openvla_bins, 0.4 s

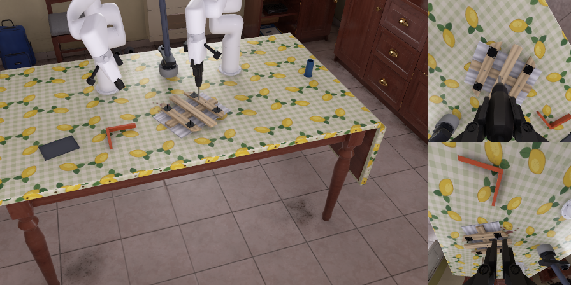R -400 -248 1764, 25 61 75, -54 -56 63, 8. L -70 -323 1836, 3 77 64, -37 60 -71, 31. Camera 1961, 3 -76 -65

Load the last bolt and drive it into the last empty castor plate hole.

128 128 128 128 128 128 26 109 149 147 128 128 128 0
